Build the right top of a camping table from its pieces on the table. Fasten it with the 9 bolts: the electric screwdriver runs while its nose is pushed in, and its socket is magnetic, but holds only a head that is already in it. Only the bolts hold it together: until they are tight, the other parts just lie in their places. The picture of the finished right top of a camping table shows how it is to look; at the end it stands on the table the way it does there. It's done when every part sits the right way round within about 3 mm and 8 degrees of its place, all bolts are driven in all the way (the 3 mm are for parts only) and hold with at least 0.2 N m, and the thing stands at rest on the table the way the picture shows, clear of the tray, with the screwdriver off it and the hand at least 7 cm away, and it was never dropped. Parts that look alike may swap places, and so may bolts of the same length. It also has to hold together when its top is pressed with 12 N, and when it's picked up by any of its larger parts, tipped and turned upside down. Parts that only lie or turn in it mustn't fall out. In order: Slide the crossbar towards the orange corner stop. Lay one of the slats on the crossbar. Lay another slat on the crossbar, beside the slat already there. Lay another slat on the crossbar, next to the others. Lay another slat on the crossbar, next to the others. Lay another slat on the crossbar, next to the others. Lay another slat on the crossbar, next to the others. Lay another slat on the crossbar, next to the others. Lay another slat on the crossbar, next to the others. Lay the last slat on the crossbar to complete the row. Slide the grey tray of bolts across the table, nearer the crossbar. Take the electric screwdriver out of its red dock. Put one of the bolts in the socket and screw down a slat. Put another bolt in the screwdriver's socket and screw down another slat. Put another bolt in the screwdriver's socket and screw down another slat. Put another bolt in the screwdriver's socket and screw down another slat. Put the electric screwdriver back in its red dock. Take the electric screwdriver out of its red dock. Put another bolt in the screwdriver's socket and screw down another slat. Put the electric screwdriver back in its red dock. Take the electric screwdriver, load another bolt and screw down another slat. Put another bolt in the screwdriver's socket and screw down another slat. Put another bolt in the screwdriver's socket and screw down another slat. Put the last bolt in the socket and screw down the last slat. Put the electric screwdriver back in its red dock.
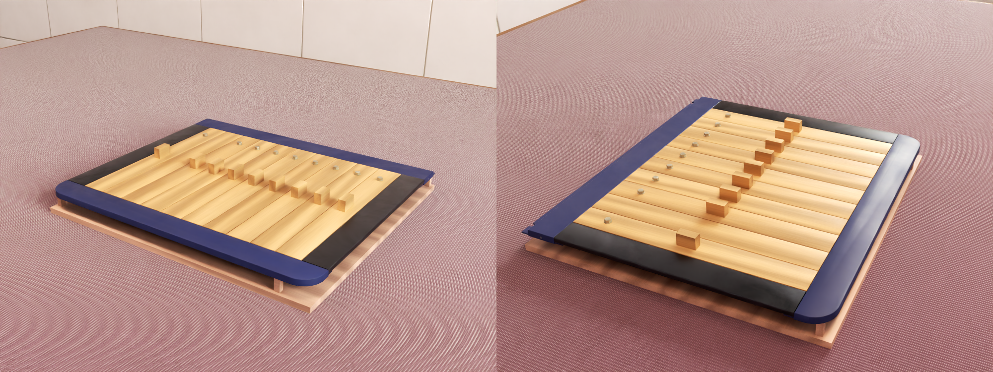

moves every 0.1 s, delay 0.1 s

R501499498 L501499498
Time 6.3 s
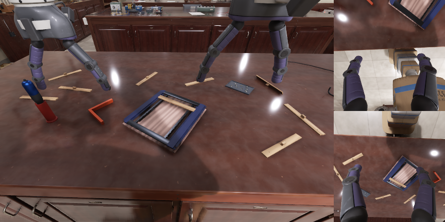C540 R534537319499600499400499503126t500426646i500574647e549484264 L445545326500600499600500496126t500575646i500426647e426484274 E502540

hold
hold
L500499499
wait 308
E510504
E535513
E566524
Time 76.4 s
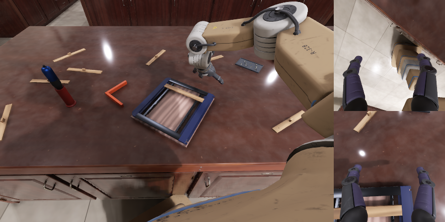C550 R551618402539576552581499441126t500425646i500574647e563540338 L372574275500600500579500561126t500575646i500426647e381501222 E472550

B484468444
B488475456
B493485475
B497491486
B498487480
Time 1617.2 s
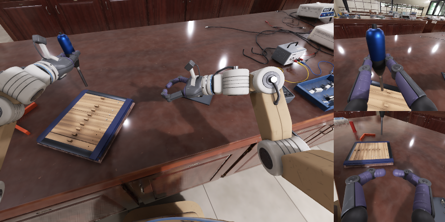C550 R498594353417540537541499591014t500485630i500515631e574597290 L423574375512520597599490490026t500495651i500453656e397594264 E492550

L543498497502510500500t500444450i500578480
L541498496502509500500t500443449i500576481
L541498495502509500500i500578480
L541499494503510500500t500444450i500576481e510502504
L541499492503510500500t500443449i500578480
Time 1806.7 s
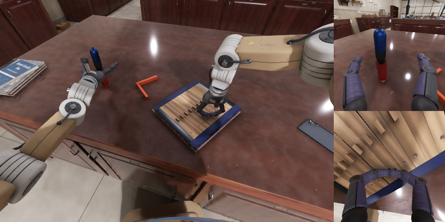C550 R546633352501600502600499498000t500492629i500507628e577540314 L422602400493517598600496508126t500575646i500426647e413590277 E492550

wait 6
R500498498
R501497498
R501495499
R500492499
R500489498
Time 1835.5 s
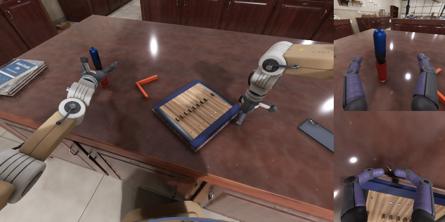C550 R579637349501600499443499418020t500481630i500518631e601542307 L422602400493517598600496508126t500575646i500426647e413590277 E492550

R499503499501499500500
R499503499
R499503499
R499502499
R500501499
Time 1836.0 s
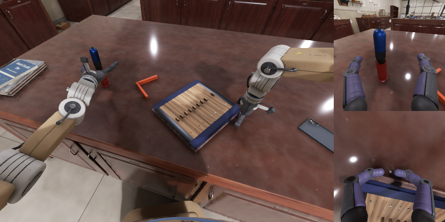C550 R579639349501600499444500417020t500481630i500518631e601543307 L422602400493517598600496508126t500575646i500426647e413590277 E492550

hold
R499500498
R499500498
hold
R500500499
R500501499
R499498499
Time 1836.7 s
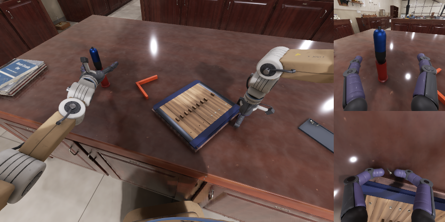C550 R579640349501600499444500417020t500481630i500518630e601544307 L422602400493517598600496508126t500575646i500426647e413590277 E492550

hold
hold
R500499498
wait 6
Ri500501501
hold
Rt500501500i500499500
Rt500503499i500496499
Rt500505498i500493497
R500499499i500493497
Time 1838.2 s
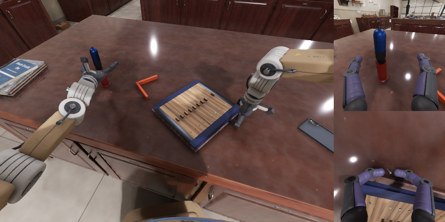C550 R579640349501600499444500417016t500483629i500516630e601544307 L422602400493517598600496508126t500575646i500426647e413590277 E492550

Rt500502500i500497499
R499499499t500502500i500497500
Ri500499500
R499499498t500503499i500497499
R499500498t500502500i500498500
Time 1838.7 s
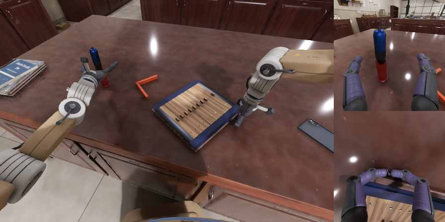C550 R579641349501600499444500417006t500487628i500510628e601544307 L422602400493517598600496508126t500575646i500426647e413590277 E492550

Rt500503500i500497500
Ri500497500
Rt500503500i500497499
Ri500497499
Rt500501501i500499501
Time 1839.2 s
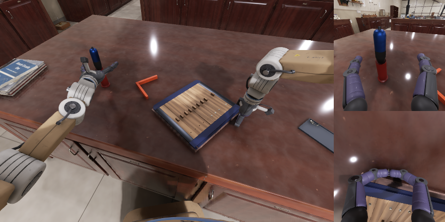C550 R579641349501600499444500417000t500491628i500507628e601544307 L422602400493517598600496508126t500575646i500426647e413590277 E492550

Rt500501501
Ri500499500
Rt500502500
Ri500498499
hold
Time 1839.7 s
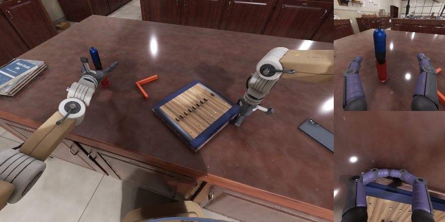C550 R579641349501600499444500417000t500492628i500506628e601544307 L422602400493517598600496508126t500575646i500426647e413590277 E492550

hold
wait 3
Re501524498
hold
R502500497i500497499
R501499498t500502500i500496499
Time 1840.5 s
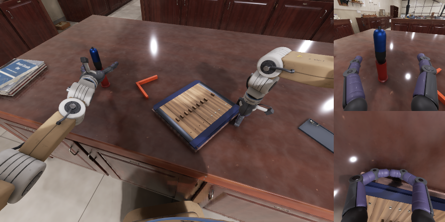C550 R579641349501600499444500417000t500492628i500507628e602550306 L422602400493517598600496508126t500575646i500426647e413590277 E492550

R501498498t500503499i500495498
R501497498
R500497499i500495497
R500496499
R499495499t500503499
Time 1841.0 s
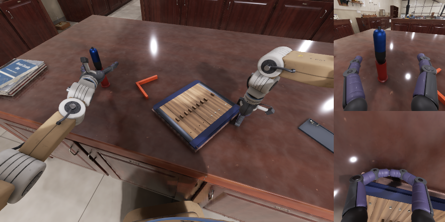C550 R579640349501600499444500417000t500492629i500506629e602550306 L422602400493517598600496508126t500575646i500426647e413590277 E492550

R499495499i500494497e496495503
R499495499
R499495498
R500495498
R500495499
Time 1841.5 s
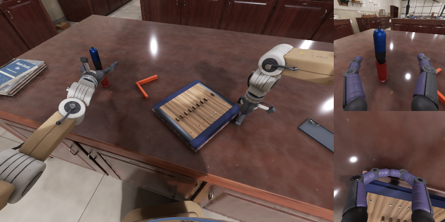C550 R579638349501600499444500417000t500492629i500506630e602548306 L422602400493517598600496508126t500575646i500426647e413590277 E492550

R500495499
hold
R499497498i500494496
hold
hold
hold
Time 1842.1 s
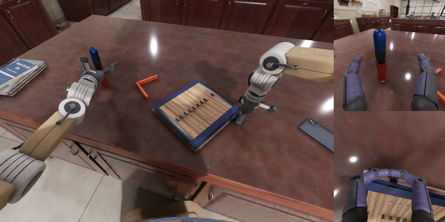C550 R579637349501600499444500417000t500492629i500506630e603547306 L422602400493517598600496508126t500575646i500426647e413590277 E492550

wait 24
Ri500493495
Rt500503499
hold
hold
hold
hold
hold
hold
hold
R500498498
R501498497
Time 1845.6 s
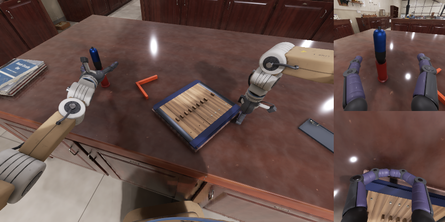C550 R579637349501600499444500417000t500492629i500506630e603547306 L422602400493517598600496508126t500575646i500426647e413590277 E492550

R502497496
R503497495
R505497493
R508497491500501500500
R511497490500502500500
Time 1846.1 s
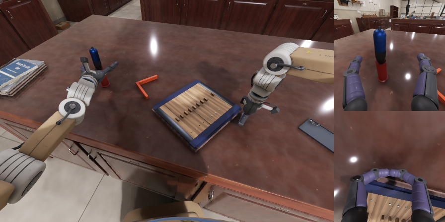C550 R582637347501600499444500417000t500492629i500506630e606547304 L422602400493517598600496508126t500575646i500426647e413590277 E492550

R515497490499503500500
R519497491499503500500
R522498491500504500500
R525498492500505500500
R527498492500506500500
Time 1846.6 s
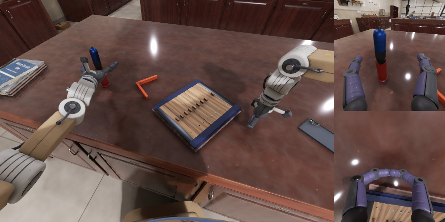C550 R591636343501600499439499421000t500492629i500506630e612546300 L422602400493517598600496508126t500575646i500426647e413590277 E492550

R529498492500506500500
R529498492500506500500e511496490
R530498492500506500500
R529498493500506500500
R530499493500506499500
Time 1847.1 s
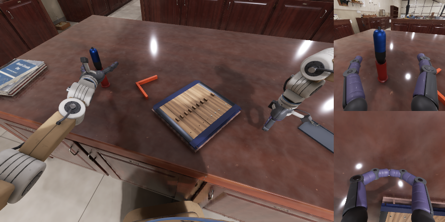C550 R606636340500600499431499428000t500492629i500506630e619545293 L422602400493517598600496508126t500575646i500426647e413590277 E492550

R529499493500507499500
R529498492500507500500
R529498492500506500500
R530498493500506499500
R530498493500506499500
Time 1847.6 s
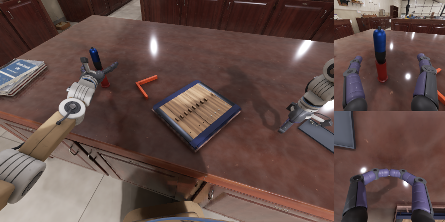C550 R622637336500600498423499436000t500492629i500506630e624545288 L422602400493517598600496508126t500575646i500426647e413590277 E492550

R529498492500506499500
R530498492501507500500
R530498493501507500500
R529498493500506499500
R529498493500506499500
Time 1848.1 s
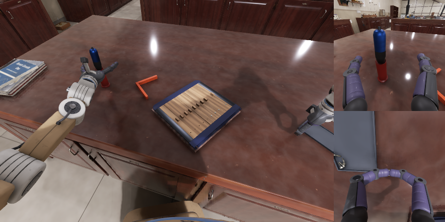C550 R638637333500600499416499446000t500492629i500506630e626546285 L422602400493517598600496508126t500575646i500426647e413590277 E492550

R529498493500506499500
R529498493500506499500
R527498493500506500500t500502499
R525498493500506500500e485510517
R522498494500505499500
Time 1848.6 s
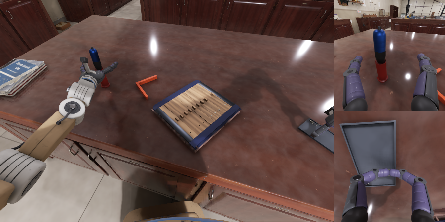C550 R653637330499600498410498456000t500492629i500506630e624548288 L422602400493517598600496508126t500575646i500426647e413590277 E492550

R517498495501504499500
R514498496501503499500
R509498496500502499500
R504497497
Rt500504498i500496499
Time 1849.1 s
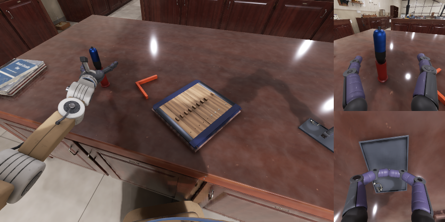C550 R661636328500600498408499461000t500492629i500504628e618552293 L422601400493517598600496508126t500575646i500426647e412590277 E492550

R499498497500501500500
R498498498500500500500t500504498
Rt500504498i500495498
hold
Rt500504498
Ri500495497
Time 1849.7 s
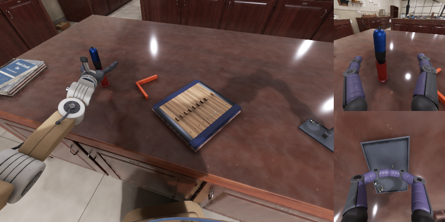C550 R662636328500600498408499461000t500494629i500505630e618553293 L422601400493517598600496508126t500575646i500426647e412590277 E492550

hold
Rt500504498
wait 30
R497496497t500502498i500496497
R496492496t500497499i500502499
R494487493t500492501i500508501e509487494
R492481490t500491502i500510502
R490476489t500494501
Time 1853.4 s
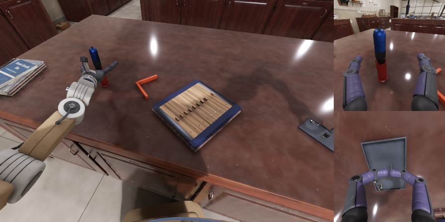C550 R661633327500600498408499461004t500489630i500509630e620550292 L422601400493517598600496508126t500575646i500426647e412590277 E492550

R489474490
R490480491i500502500
R493486493
R495492495
hold
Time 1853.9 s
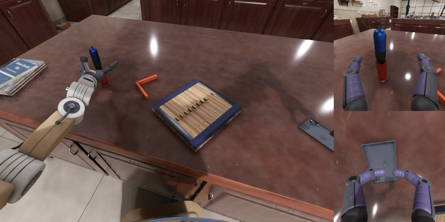C550 R657623324500600499408500461014t500484630i500515631e629541281 L422601400493517598600496508126t500575646i500426647e412590277 E492550

hold
R499498498
hold
hold
hold
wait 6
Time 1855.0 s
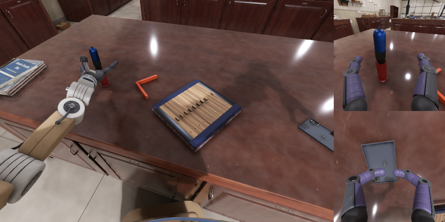C550 R657623324500600498408499461014t500484630i500515631e629541281 L422601400493517598600496508126t500575646i500426647e412590277 E492550

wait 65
L497498498 B500500499
L493498496500499500500 B500500496
L488499493500498500500 B500500492
L485498491500497500500 B500500488
L480499489500497500500 B500500484
L477499488500496500500 B500500481
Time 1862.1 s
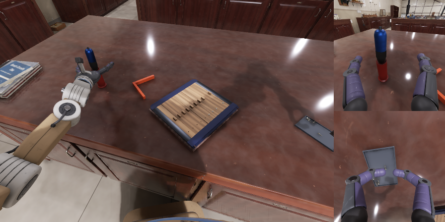C550 R657623324500600498408499461014t500484630i500515631e629541281 L416601397489517598599496512126t500575646i500426647e409591274 E492550

L475498486500496500500 B500500479
L475499485500496500500 B500500479
L475498485501496500500e487502490 B500500478
L476499485501496500500 B500500479
L478498486500496500500 B500500481
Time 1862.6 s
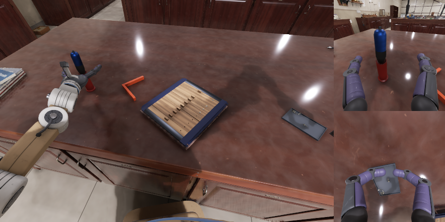C550 R657623324500600498408499461014t500484630i500515631e629541282 L404601391483517597598496518126t500575646i500426647e403594268 E492550

L480499488500496500500 B500500483
L484499490500497500500 B500500486
L488499492500498500500 B500500490
L493499495 B500500494
hold
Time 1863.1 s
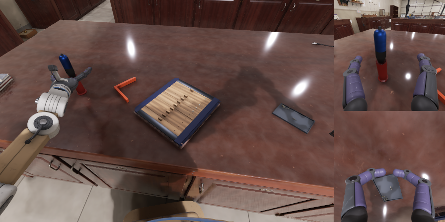C550 R657623324500600498408499461014t500484630i500515631e629541281 L396601386478518596597496523126t500575646i500426647e398595264 E492550

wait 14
Lt500496500i500505500
L499499500t500495500
L498500503t500495500i500504500
L497501508501500501500t500494502i500508503
L495502512502500502500t500487503i500521504
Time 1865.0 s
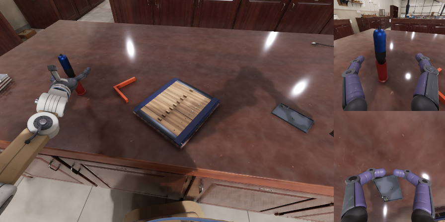C550 R657623324500600498408499461014t500484630i500515631e629541281 L395602387478517596597496523122t500570646i500431647e399595265 E492550

L495503515503500502500t500482503i500528503
L494504516502500502500t500487502i500521502
L495503515502500502500t500511497i500483496
L495502514502500502500i500475495
L496502512i500476494
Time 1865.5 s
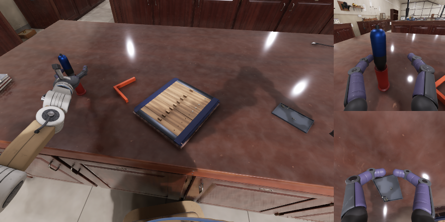C550 R657623324500600498408499461014t500484630i500515631e629541281 L393604396477512597597499523100t500561648i500444650e405590274 E492550

L497501506501500501500i500491498
L498499501i500499500
hold
hold
hold
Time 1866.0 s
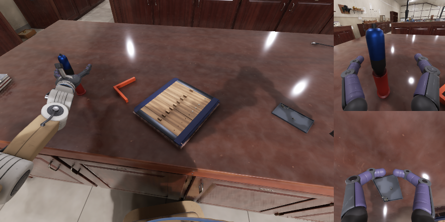C550 R657623324500600498408499461014t500484630i500515631e629541281 L392605399477511597597500523121t500568646i500431646e407589276 E492550

Li500501500
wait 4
Lt500493503i500505502
Lt500462509i500516507
Lt500434506i500541510
Lt500417489i500551507
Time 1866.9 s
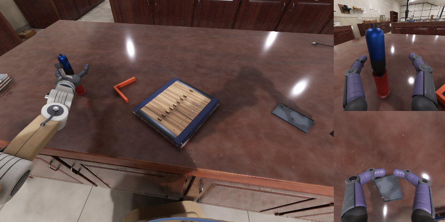C550 R657623324500600498408499461014t500484630i500515631e629541281 L392605398477511597597500523088t500545654i500441651e407589276 E492550

Lt500428475i500538503
Lt500458478i500527500
Lt500463479i500532500
Lt500465479i500540500
Lt500462475i500545500
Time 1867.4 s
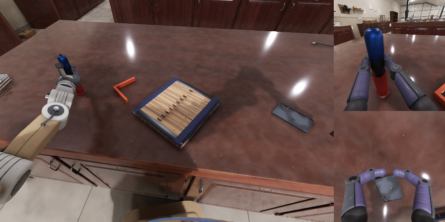C550 R657623324500600498408499461014t500484630i500515631e629541281 L392605399477511597597500523029t500491650i500446655e406589276 E492550

Lt500461473i500553498
Lt500458469i500558497
Lt500455466i500561496
Lt500454464i500567493
Li500571490
Lt500452461i500572489
Li500573488
L498498498t500451460
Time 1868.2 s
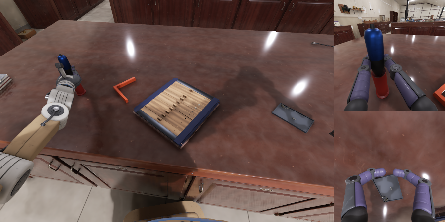C550 R657623324500600498408499461014t500484630i500515631e629541281 L392605399477511597597500523027t500492650i500449656e407589276 E492550

L498496498i500573487
L498491498t500449457
L499485498i500573485
L499477498t500447455
L499470499t500448455i500573484
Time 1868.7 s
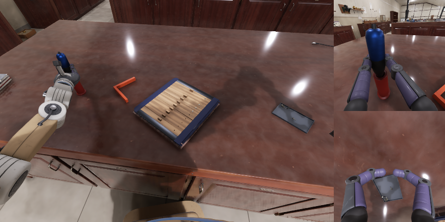C550 R657623324500600498408499461014t500484630i500515631e629541281 L392600398477511597597500523025t500494651i500452656e405589275 E492550

L499464499t500447454i500573484e490491503
L500461499i500574483
L500461498t500447452
L499460499t500447453
L499463499t500446452
